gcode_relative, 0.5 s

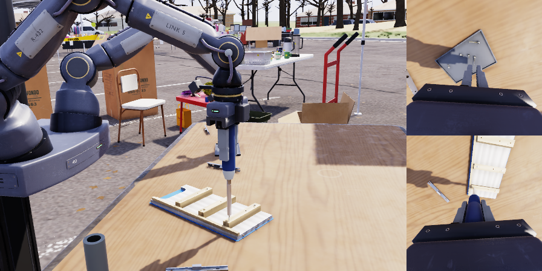R 601 -134 954, -1 0 -100, 31 95 -1, 30. L 509 498 813, -1 0 -100, 44 90 0, 9. Base. Camera 738 -965 1231, -22 94 -27, 98 22 -4

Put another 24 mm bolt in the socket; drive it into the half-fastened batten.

T1 G91 G1 X-1.0 Y-0.3 Z-8.7 A0.0 B0.0 C0.0 S0.0
